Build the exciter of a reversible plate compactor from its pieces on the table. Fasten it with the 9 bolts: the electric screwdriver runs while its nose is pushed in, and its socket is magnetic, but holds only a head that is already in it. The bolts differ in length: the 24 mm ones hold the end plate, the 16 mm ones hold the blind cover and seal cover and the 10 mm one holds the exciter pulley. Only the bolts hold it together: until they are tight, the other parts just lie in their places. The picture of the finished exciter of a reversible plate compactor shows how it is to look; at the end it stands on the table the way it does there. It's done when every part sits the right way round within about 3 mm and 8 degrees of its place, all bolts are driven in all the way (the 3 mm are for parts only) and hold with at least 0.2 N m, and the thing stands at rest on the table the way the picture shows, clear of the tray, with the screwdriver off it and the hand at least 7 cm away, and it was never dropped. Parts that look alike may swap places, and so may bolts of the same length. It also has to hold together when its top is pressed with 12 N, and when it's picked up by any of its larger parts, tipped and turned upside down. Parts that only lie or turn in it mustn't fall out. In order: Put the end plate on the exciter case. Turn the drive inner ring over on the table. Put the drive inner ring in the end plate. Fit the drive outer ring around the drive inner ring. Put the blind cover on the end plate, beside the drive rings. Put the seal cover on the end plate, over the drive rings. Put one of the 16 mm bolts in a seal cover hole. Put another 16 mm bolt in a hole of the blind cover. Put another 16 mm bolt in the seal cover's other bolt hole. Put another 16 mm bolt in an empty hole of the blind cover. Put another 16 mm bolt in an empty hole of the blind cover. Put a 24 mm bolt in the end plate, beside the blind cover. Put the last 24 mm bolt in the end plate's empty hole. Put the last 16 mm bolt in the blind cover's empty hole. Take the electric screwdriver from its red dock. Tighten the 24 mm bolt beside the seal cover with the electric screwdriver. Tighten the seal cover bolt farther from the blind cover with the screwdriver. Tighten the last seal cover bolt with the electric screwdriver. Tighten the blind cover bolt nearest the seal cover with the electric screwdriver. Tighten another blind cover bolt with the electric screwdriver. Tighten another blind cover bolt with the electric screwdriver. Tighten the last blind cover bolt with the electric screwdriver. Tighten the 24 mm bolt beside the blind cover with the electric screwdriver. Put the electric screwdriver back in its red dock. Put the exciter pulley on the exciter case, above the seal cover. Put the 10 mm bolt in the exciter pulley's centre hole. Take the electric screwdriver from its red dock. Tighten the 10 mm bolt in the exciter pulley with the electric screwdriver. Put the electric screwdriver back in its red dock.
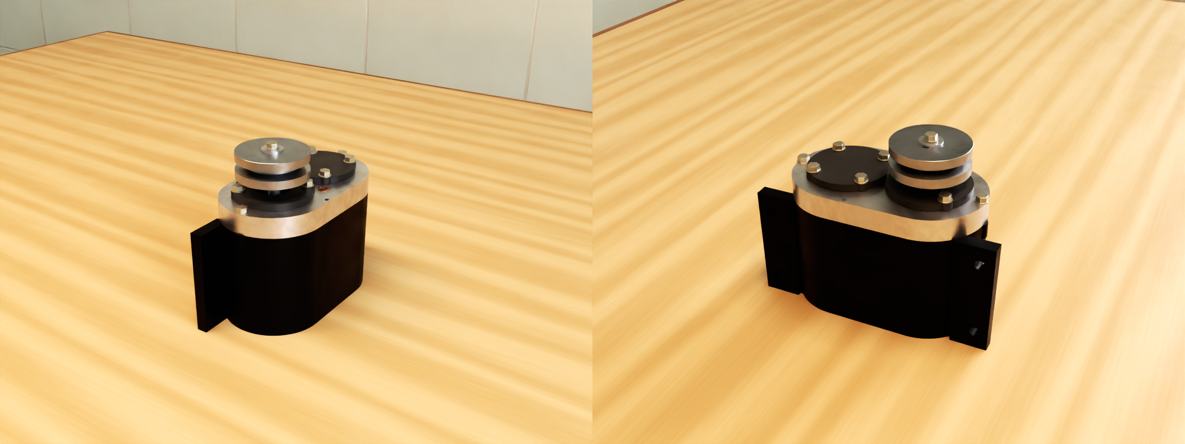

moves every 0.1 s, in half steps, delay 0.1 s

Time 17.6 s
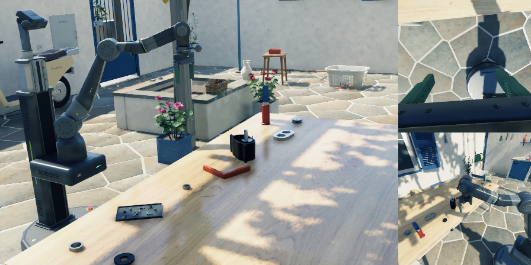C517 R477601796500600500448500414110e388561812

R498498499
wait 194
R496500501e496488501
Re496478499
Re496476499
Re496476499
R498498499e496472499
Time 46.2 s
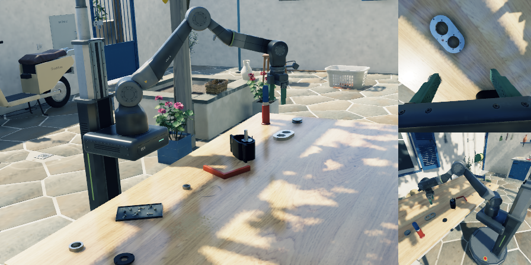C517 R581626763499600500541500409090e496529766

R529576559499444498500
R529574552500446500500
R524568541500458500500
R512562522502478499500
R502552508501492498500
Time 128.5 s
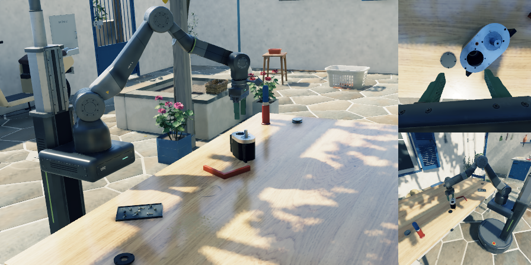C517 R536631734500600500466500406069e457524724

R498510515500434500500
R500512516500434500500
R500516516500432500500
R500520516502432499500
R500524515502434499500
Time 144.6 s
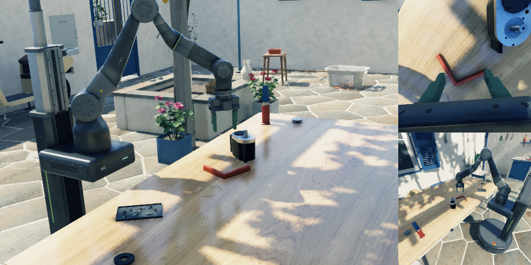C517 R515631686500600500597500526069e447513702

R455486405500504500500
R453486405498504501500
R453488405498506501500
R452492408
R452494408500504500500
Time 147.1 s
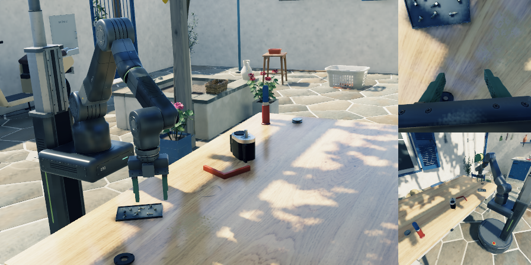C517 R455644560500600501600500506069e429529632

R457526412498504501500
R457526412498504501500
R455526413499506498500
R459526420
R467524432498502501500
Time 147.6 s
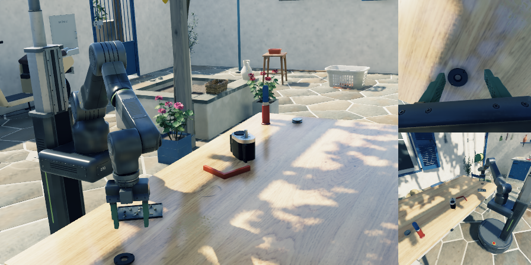C517 R443651535501600501600499502069e424546615

R480532456498502501500
R490546478
R498546492
R500534500
R499516502
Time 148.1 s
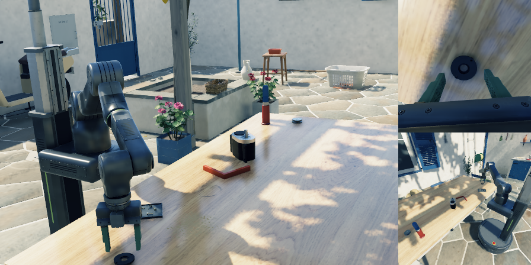C517 R439662526500600501600500501069e423560607

hold
hold
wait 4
R499508502
R499522502
R499526502
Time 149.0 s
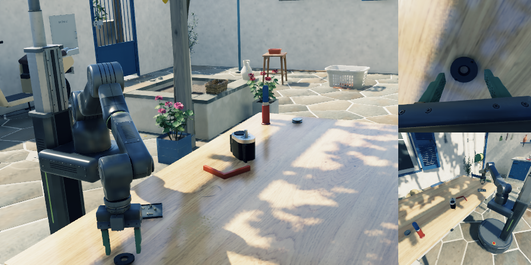C517 R439664526500600500600500501069e423561606

R501522502
R499512502
hold
R499498502
hold
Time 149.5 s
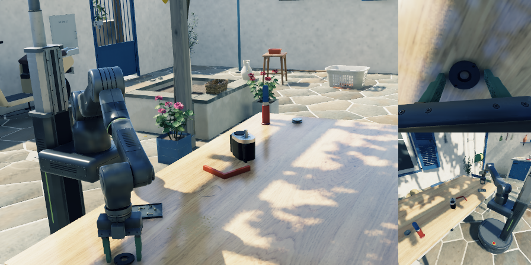C517 R439670527500600500600500501069e423564605

hold
R501498502
hold
hold
R499496504
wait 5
R501498502500500500460
R501498502500500500460
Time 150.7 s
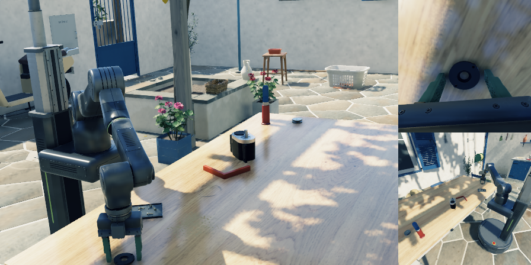C517 R439669527500600500600500501069e423564606

R499498502500500500460
hold
R499496502498500501460
R501496502498500501490
R501498504500500500490
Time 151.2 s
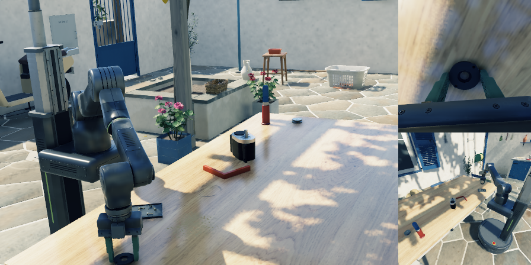C517 R439669527500600500600500501055e423564606

R499498502500500500490
hold
hold
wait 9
R501488504
R499474504
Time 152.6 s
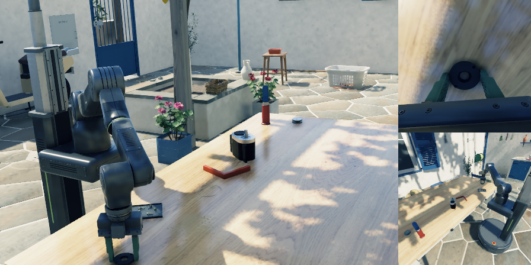C517 R439669527500600500600500501055e423564606

R503458512
R510448522
R520448544500498500500
R533456566500496500500
R541466582500496500500
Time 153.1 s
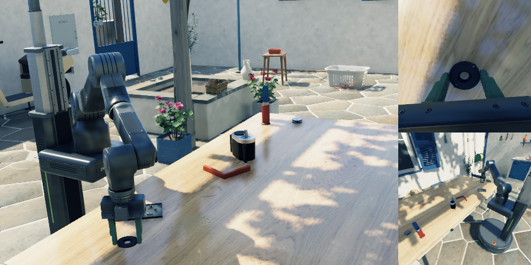C517 R442658533500600500600500502055e424554610

R547472589502496499500
R548474592502496499500
R546474593501496502500
R546474593500496500500
R550474592500496500500
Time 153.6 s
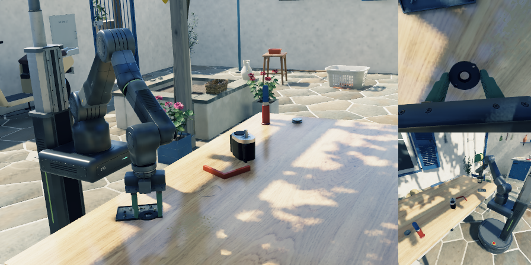C517 R455651557500600500600500506055e430537625

R550474592500496500500
R548474592502494499500
R546474593
R547474595500496500500
R547476595500496500500
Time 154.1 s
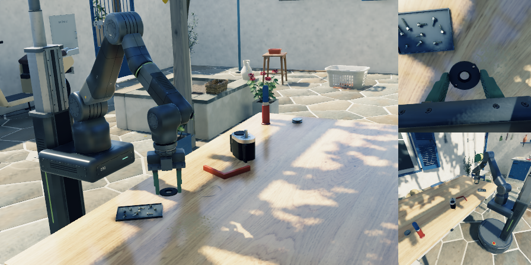C517 R470644585500600500599500510055e436523645

R548476592500496500500
R548478591500496500500
R546478593502494499500
R547478595
R549478596500496500500
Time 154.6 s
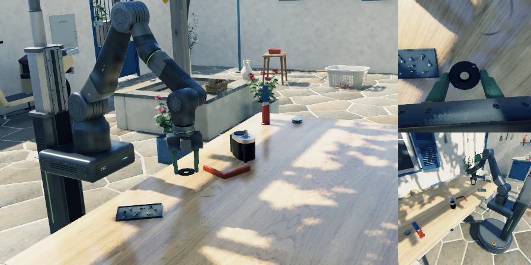C517 R483639609500600500599500514055e439516661

R549482594500496500500
R550484592500496500500
R548486591502496499500
R546486591502494499500
R544486592
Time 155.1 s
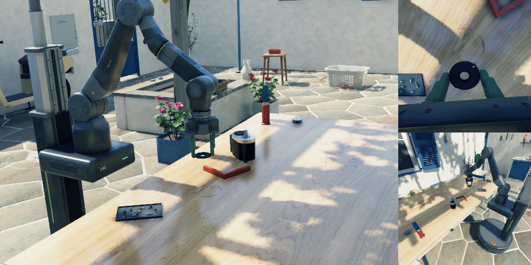C517 R496635632500600500598500518055e442513672

R544484594500496500500
R546482593500496500500
R550484592502494499500
R550488590
R550492590500496500500
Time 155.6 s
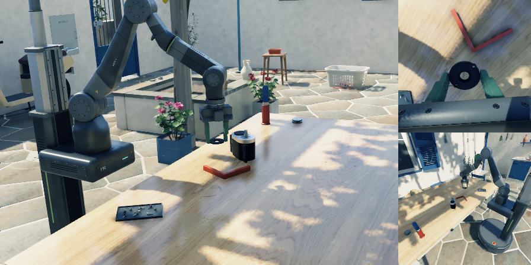C517 R509631657499600500597501522055e445512686

R548492591500496500500
R550492592501494498500
R548490592
R546490591500496500500
R545492589500496500500
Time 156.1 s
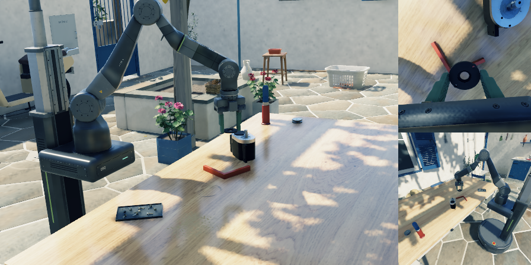C517 R523629682500600500597500526055e450515698

R545496589502496499500
R545494587502496499500
R544494585500494500500
R537498575
R529504559
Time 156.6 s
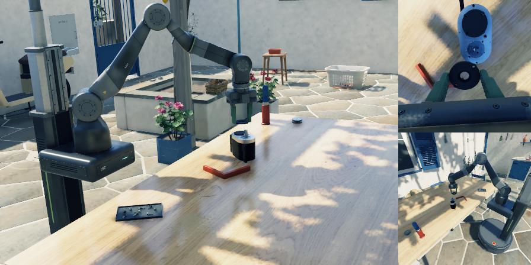C517 R537629708499600499595501530055e457522711

R518518536501498498500
R509536518
R502542506
R498532501
R498516499
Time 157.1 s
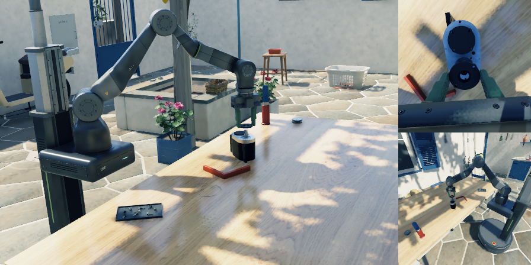C517 R540636713500600500595500531055e461527714

hold
hold
hold
R498498501
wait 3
R496498499
R496502499
R498504499
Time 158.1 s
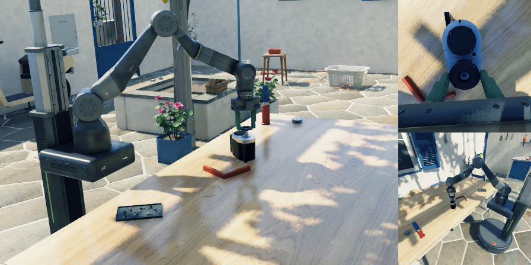C517 R540638713500600500595500531055e462528715

R498506499
hold
hold
hold
hold
R498498501
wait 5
R498502499
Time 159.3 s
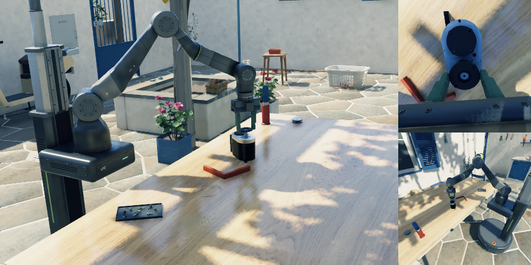C517 R540639713500600500595500531055e463528715

R498508501
R496510501
R496510501
R498510501
R498508499
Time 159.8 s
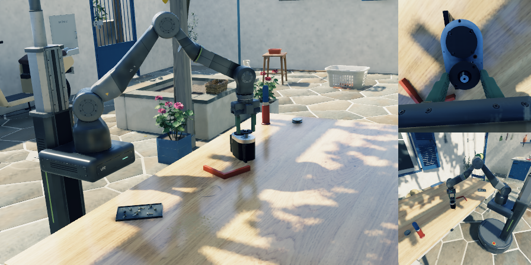C517 R539642713500600500595500531055e464529715

R498506499
R498506499
hold
hold
hold
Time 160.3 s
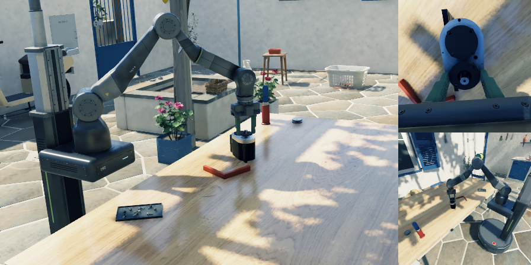C517 R539644713500600500595500531055e464530715

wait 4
R496500499
R496506499
R496512499
R498512501
R498508501
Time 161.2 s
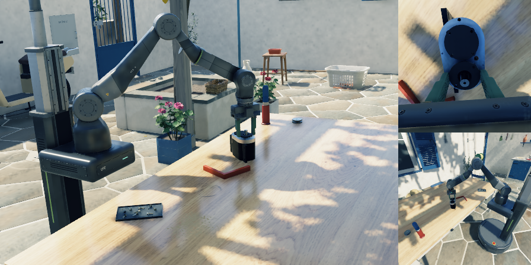C517 R539646713500600500595500531055e465531715

R498504501
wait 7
R498500501500500500514
R498500501500500500508
hold
hold
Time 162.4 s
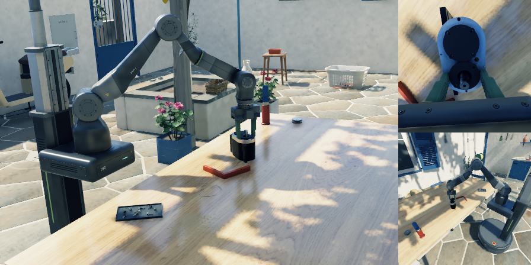C517 R539647713500600500595500531055e466532715

hold
hold
hold
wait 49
R496498499
R496486499
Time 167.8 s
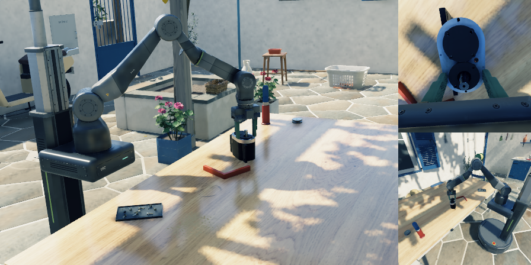C517 R540647713500600500595500531063e466532715

R496470499500500500460
R493456491500502500460
R490450478500506500460
R484458457500512500460
R478474436502520499500
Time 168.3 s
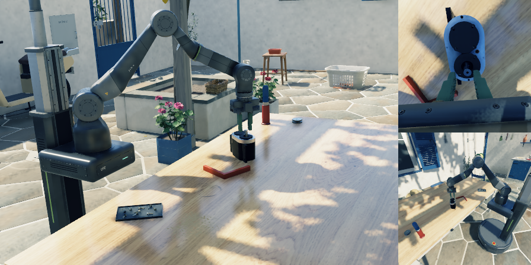C517 R538638710500600500596500528020e462527714

R469488417502526499500
R460496407502530499500
R456502402502532499500
R455504398500534500500
R455506403500534500500
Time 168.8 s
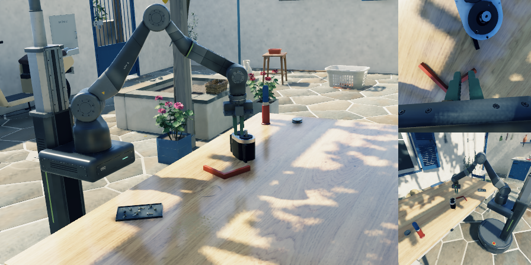C517 R528637684501600502600499499012e456520699

R454506407502532499500
R450506408502532499500
R445508407500534500500
R443508408500534500500
R442508410500534500500
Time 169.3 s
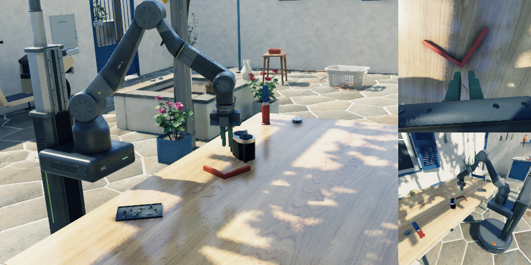C517 R516639661502600503596499471012e453518688

R439510413500534500500
R433510415500534500500
R431510415502534499500
R430510418501534498500
R429514422500534500500
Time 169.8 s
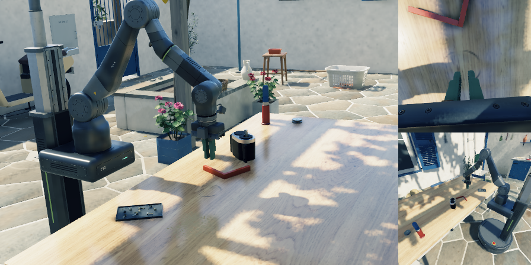C517 R499642637503600504581499442012e446516675

R429514424500534500500
R430516426500534500500
R427518429500534500500
R425518431500534500500
R426518433500534500500
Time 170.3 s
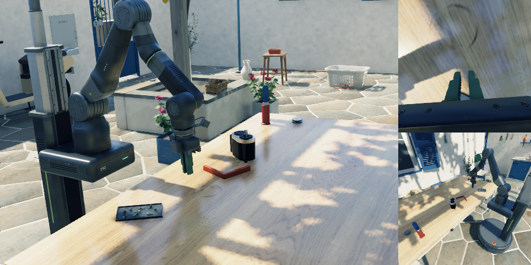C517 R479647617505600503559500419012e440516662

R424520436500534500500
R423522438500534500500
R422520436500534500500
R422518436500534500500
R431518444500530500500
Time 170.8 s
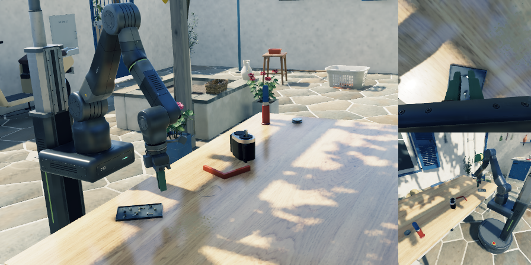C517 R459652599506600502530500405012e432518649

R440520456498524501500
R462532473498516501500
R480544489500508500500
R493544498
R496532501
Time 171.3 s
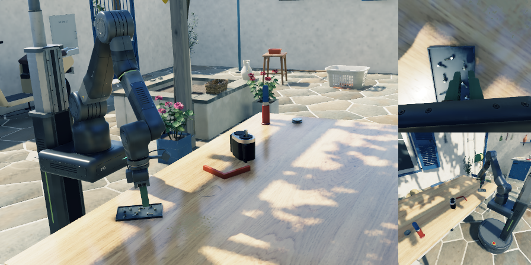C517 R447661590507600502514501401012e428524638

R499516502
hold
hold
hold
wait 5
R499502502
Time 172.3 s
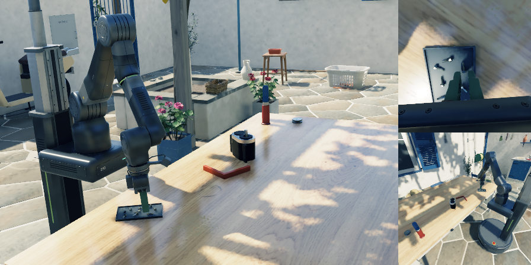C517 R447665590507600501514500401012e430526636

R499510504500498500500
R499514504500496500500
R499516504
R499512502498498501500
R499506502
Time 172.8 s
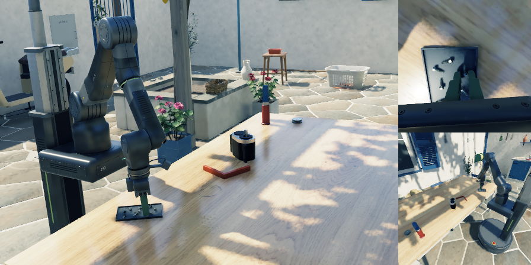C517 R447668591507600501516500401012e431528634

hold
hold
hold
hold
R501498502500500500488
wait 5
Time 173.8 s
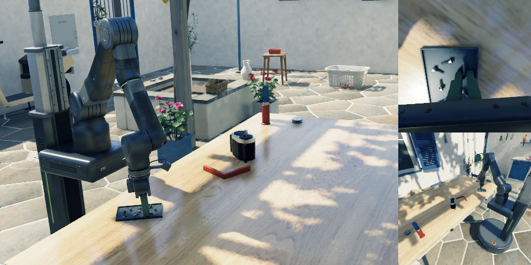C517 R447669591506600501516500401008e432529634

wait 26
R499494502
R499478502
R499464504
R505452511496498501500
R515450525493492506500
R531454543491486511500
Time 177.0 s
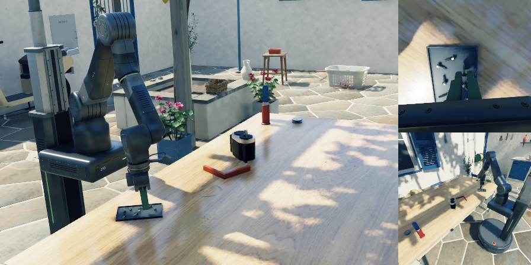C517 R448662592506600500517499401008e430524638

R544460561487482514500
R553466572484480517500
R557470578483478519500
R560472581483478519500
R560472581485478521500
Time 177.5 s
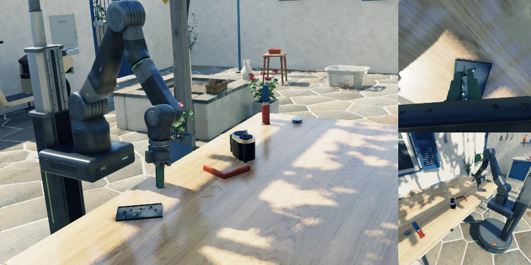C517 R460652608493599487534490406008e437516657

R559470579485478521500
R561472577485478521500
R561474577487478522500
R561476577487478522500
R559476579487478520500
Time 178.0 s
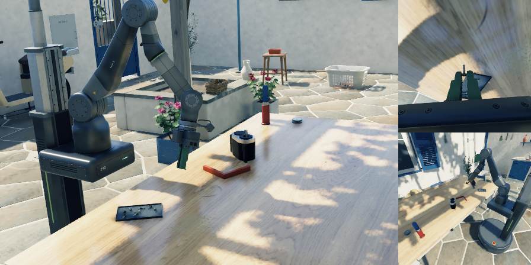C517 R477644629478593470555487417008e446515677

R557474580484478519500
R557476580484478517500
R557480580484478517500
R555482580484478517500
R556484582484478517500
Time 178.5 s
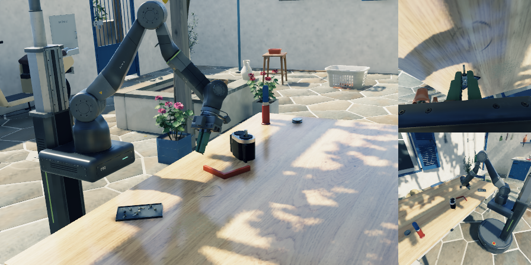C517 R495638653470581450575487435008e456520699

R556484582481478515500
R558484582481478515500
R558484582479478514500
R560484581478478512500
R560486581478480512500
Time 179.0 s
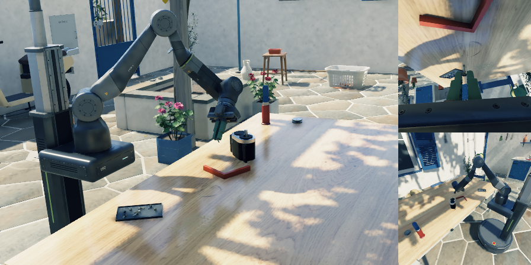C517 R509634673471567432587489452008e463528714

R558488584477480513500
R558492584475478513500
R558492584475480515500
R558490582475482515500
R557490580475482515500
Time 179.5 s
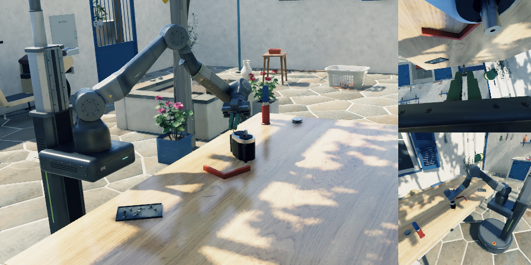C517 R526631696478547414596493472008e471545732

R555490578475484515500
R548496570478488512500
R537508550484490509500
R523522529488494508500
R510536512
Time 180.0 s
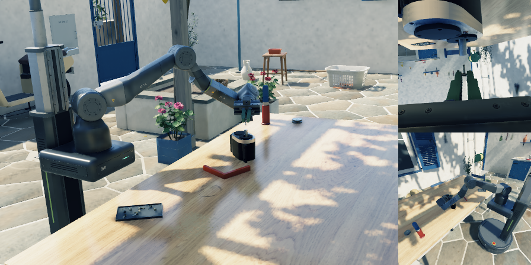C517 R540630716485526405599501485008e476567745

R503542503498498501500
R498534501
R498522499
hold
R498502499
